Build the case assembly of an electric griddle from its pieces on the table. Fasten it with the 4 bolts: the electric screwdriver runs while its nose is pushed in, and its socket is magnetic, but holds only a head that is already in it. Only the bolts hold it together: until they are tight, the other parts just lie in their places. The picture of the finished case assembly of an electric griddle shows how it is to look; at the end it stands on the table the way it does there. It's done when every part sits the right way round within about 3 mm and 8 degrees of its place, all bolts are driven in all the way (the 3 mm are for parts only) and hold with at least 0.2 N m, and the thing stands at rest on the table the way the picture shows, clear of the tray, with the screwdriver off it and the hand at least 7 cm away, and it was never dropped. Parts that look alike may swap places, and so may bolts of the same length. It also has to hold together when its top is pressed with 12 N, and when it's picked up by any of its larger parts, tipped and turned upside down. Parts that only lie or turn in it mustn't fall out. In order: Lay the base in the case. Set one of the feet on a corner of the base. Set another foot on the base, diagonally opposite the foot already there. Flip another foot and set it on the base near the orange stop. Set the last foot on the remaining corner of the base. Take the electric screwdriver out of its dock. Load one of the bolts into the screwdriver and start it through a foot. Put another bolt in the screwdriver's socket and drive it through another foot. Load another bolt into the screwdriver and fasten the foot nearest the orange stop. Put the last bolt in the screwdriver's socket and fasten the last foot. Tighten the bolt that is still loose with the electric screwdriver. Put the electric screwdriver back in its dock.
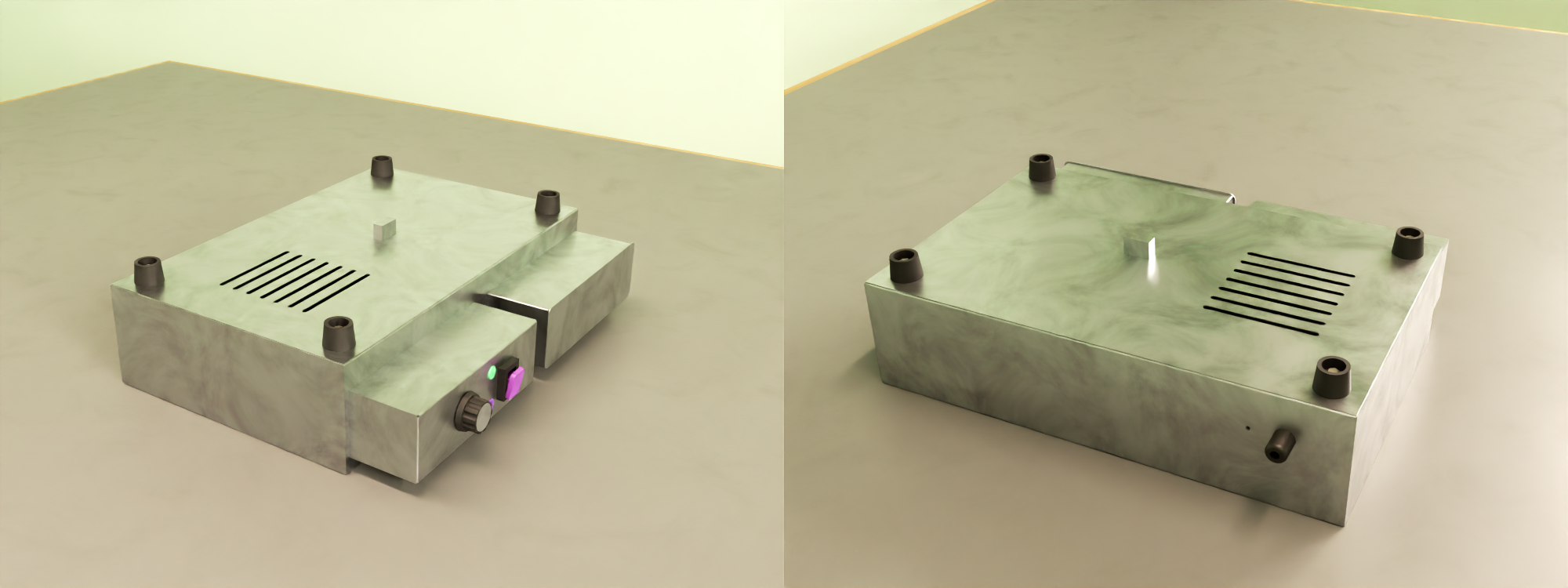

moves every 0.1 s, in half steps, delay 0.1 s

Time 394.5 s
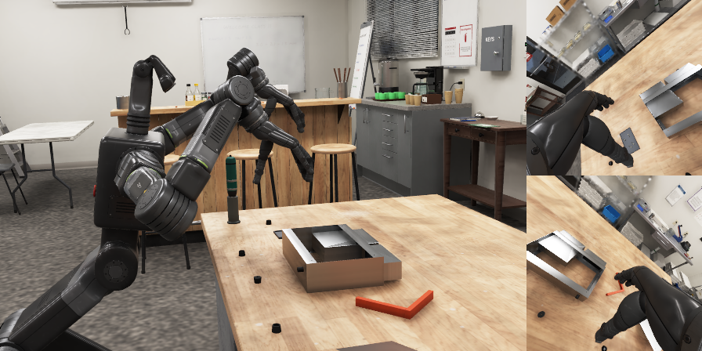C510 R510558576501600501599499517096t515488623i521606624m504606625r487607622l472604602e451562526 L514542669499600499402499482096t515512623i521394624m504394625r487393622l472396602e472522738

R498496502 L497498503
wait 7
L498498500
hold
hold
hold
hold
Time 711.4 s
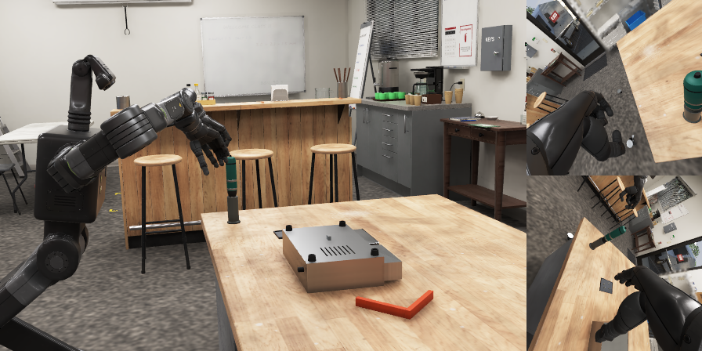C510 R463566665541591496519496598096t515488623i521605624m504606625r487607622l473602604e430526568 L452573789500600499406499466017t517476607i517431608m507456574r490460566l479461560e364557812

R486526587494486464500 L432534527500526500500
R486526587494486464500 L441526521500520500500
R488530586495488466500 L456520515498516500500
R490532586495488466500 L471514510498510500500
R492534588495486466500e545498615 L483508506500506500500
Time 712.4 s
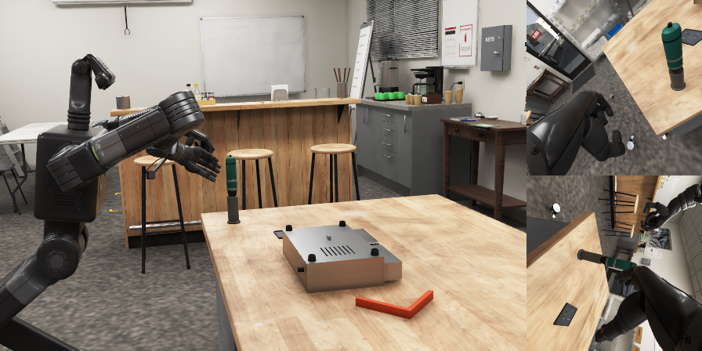C510 R458582714587549504493504600096t515488623i521605624m504606625r487607622l472602603e450523622 L438581795499600500402499483017t517476607i517431608m507456574r490460566l479461560e341553811

R492534588495488466500
R492534588495486466500e500552604
R492532586495486466500e504578587 Le498502500
R491532582493488467500e504594575
R492526575495488468500e495588564
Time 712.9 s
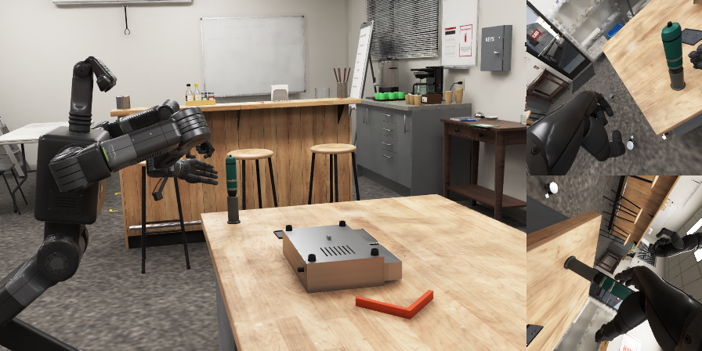C510 R457589737597523512485512598096t515488623i521605624m504606625r487607622l472603603e451539647 L438581795500600500402500483017t517476607i517431608m507456574r490460566l479461560e342553811

R491528563496488472500e492576551
R496520548497490478500e493560536
R498512531497494486500e494544522
R500506518498496492500
hold
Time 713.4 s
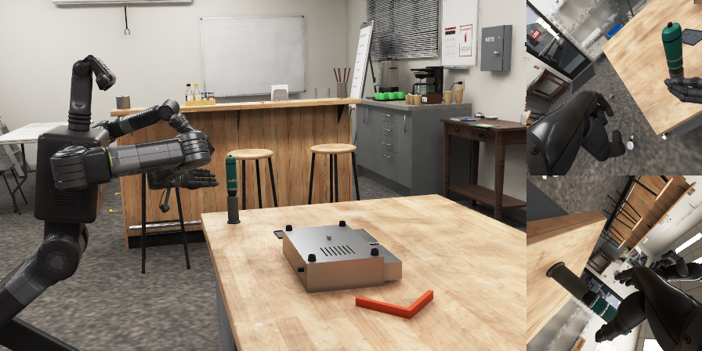C510 R456593747598509517482517597096t515488623i521605624m504606625r487607622l472603603e449552655 L438581795500600499402499483017t517476607i517431608m507456574r490460566l479461560e342552811

hold
R499498496500500500500
R500498498
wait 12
R506498499e503512497
R516502499e506522491
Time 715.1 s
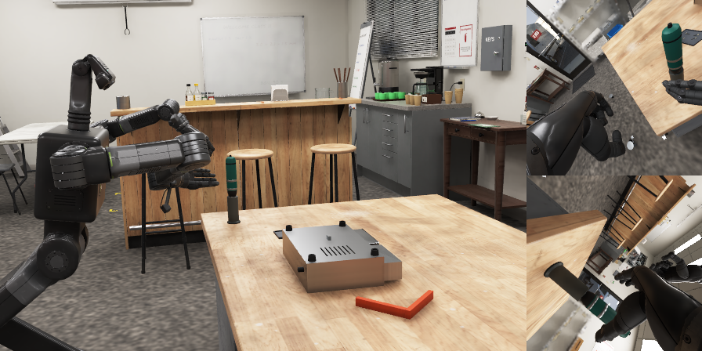C510 R456593747598509517481517597096t515488623i521605624m504606625r487607622l472603603e449553655 L438581795500600499402499483017t517476607i517431608m507456574r490460566l479461560e342553811

R535504501e510538479
R551504501e510550471
R562508503e509562467
R571508505e506562470
R571506505e501554475
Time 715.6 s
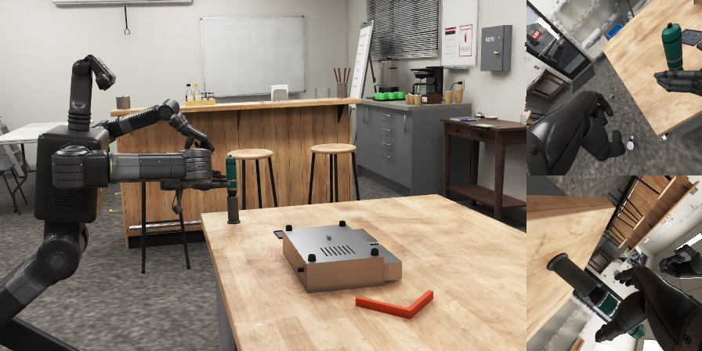C510 R469595748598509517482517597096t515488623i521605624m504606625r487607622l472603603e452565648 L438581795500600499402499483017t517476607i517431608m507456574r490460566l479461560e342553811

R563506507e499544484
R553502507e496538493
R542502505e495538495
R533498503
R524500499e494522499
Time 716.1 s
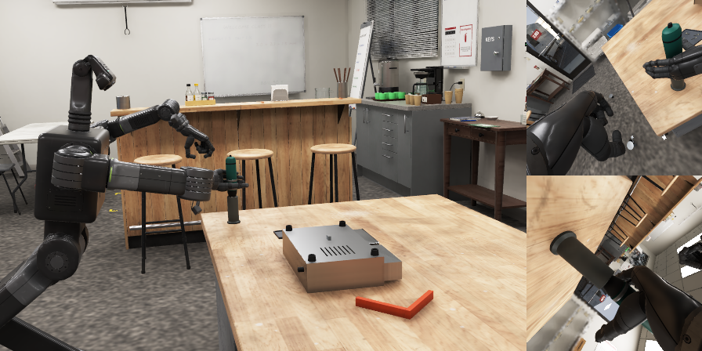C510 R483597751598509517482517597096t515488623i521605624m504606625r487607622l472603603e451575644 L438581795500600499402499483017t517476607i517431608m507456574r490460566l479461560e342553811

R514500499
R506498499e494522501
R502498498
hold
R500496498
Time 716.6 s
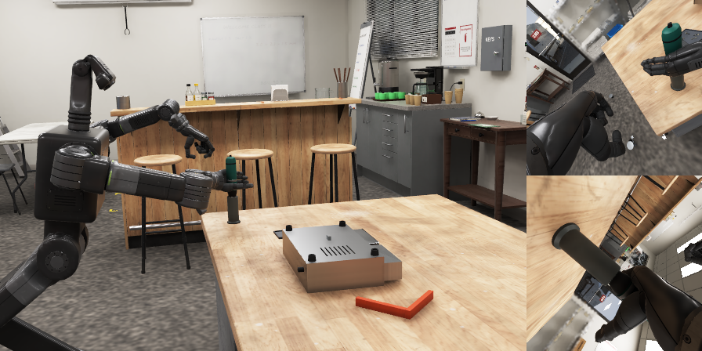C510 R485597751598509517481517597096t515488623i521605624m504606625r487607622l472603603e451578644 L438581795499600499402499483017t517476607i517431608m507456574r490460566l479461560e341553811

hold
hold
hold
hold
Rt501503501i500491502m500498501
Rt508523504i500461499m501479499r500488502l500499501
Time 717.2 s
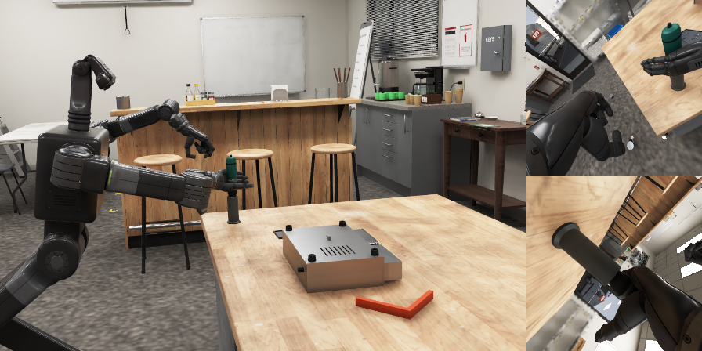C510 R485597751598509517481517597096t515489623i521603625m504606625r487607622l472603603e451578644 L438581795500600499402499483017t517476607i517431608m507456574r490460566l479461560e342553811

Rt514552498i500437474m501444479r501458495l501477506
Rt514559488i500449444m501440450r502432461l505442493
Rt511550477i500481445m502463448r502449442l507438463
Rt505524484i500503470m500491464r502480448l506466447
R494498499500500500500t502511490i500505484r500500475l501493464
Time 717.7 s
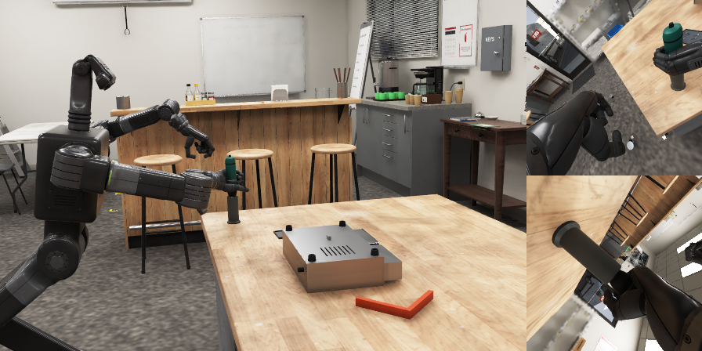C510 R486597750598509517482517597000t534556609i520538578m505539579r490535576l479535575e451578643 L438581795499600499402499483017t517476607i517431608m507456574r490460566l479461560e342553811

Rt500508493i500507486m500502484r500503481l499501482
Rt501509493i500507485m500503483r500504481l499502480
Rt498510492i500507483m500504482r500505479l500503479
Rt499509492i501509483m500505481r500506478l500504477
R492494500t500509493i501509481m500506481r500508477l499506476
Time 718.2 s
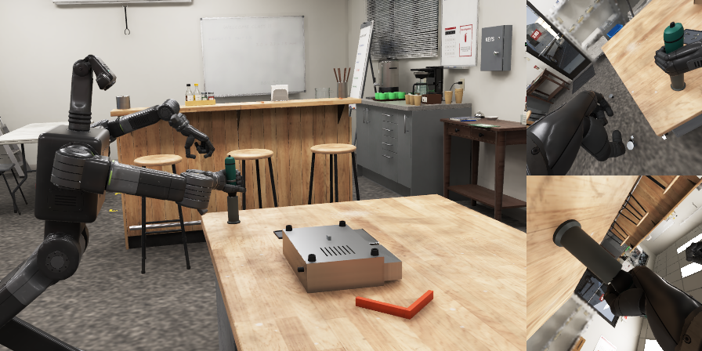C510 R486597750598508517482518597000t534562602i520537576m505537577r490534574l479534574e451578644 L438581795499600499402499483017t517476607i517431608m507456574r490460566l479461560e341552811

R494490499i501510482m500507480r500507478l499506475e497510503
R496482499t500507496i501509481m500508481r500508478
R498474498t500507496i500509481m500508479r499509477l499508475
R500462498t499508496i500510481m500508480r499510478
R502454498t499508496i500510481m499508478r499509475l498508474
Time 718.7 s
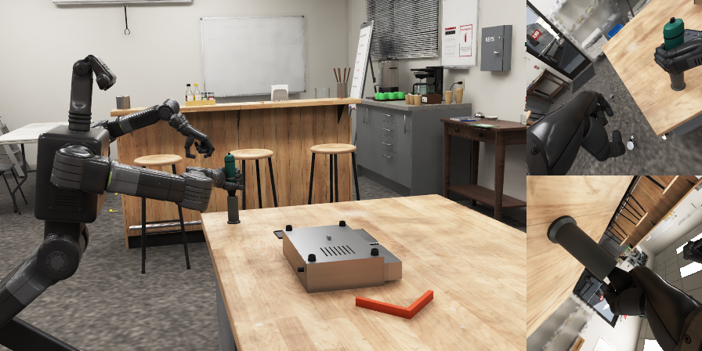C510 R486592751598508517482518597000t535563602i520536575m506536576r491532574l479533573e451578643 L438581795500600499402500483017t517476607i517431608m507456574r490460566l479461560e341552811

R503444497t499508496r499510477l499508474
R502436500t498509495r499510475l499508473
R500430498t498510495i500510480r499510476l498509472
R497426497501500504500t498510494r499510474l498510473
R497430497t498511493m499509478l498510472
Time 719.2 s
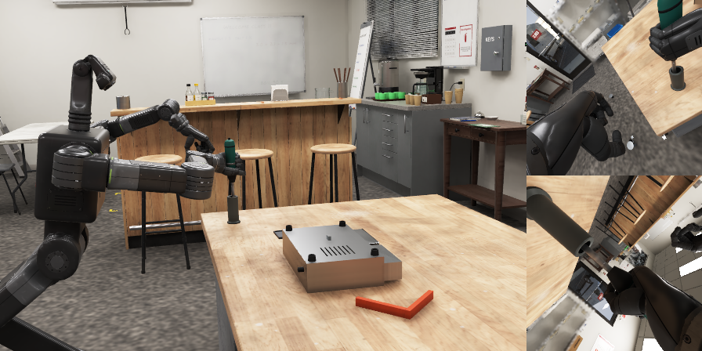C510 R486576750598509517482517597000t535563603i520536575m506535575r491531573l480530572e453569643 L438581795499600499402499483017t517476607i517431608m507456574r490460566l479461560e341553811

R498438498e504456507
R498454500t498512492i500510480m499509477
R498468498r499511474
R497484497t498512492i500509479
Rm499509476
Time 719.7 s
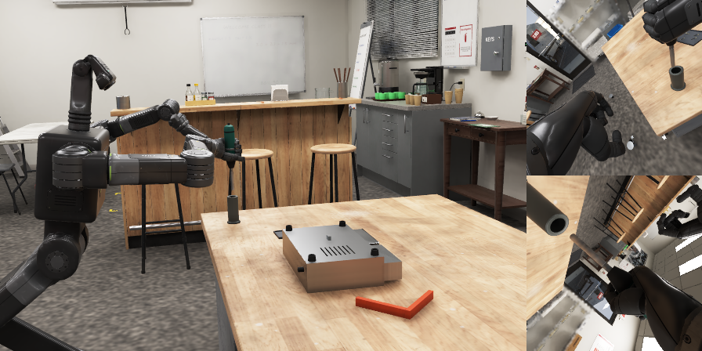C510 R486568751598509517482517597000t535563603i520535575m505534575r491530572l480529571e454562644 L438581795499600499402499483017t517476607i517431608m507456574r490460566l479461560e341553811

Rt497513491
R500496498i500509478
hold
Rm499509476
hold
Ri500509477
Rt498512492
hold
Rl497512473
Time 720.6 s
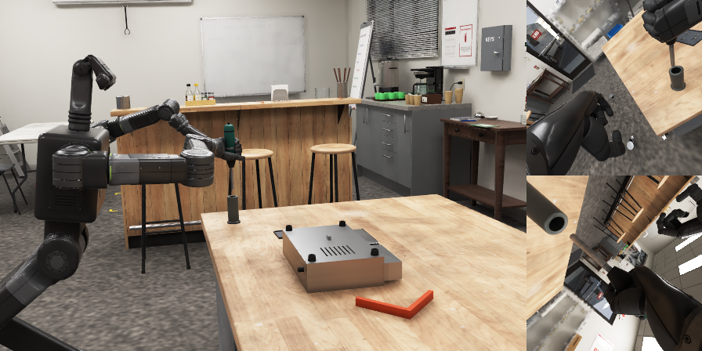C510 R487568751598509517482517597000t535564603i520535574m505534575r491530572l480529571e454562644 L438581795499600499402499483017t517476607i517431608m507456574r490460566l479461560e341553811

hold
Rt497512492
hold
hold
Rl498512473
hold
hold
hold
hold
hold
hold
hold
hold
Ri499510477
Rt497511493l497512473
hold
hold
hold
hold
hold
hold
Ri500510477
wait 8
Ri501509477
R497492497
R495480497500500500500l497512474e489520506 L496484499e491482498
R495462497e478530511 L495466497500500498500e489460498
R495452497t497511494e468524513 L495454497e489446498
R497456497e466514513 L497458497e496450499
